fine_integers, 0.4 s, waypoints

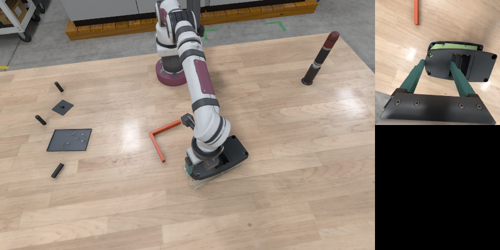R 524 30 116, -13 -5 -99, -33 95 0, 65. Camera 769 -24 697, -56 5 -83, 14 99 -3
52431,2975,11645,4976,-29593,334,6545

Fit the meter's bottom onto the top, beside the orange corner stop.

50651,2260,8736,4968,-29657,567,5546
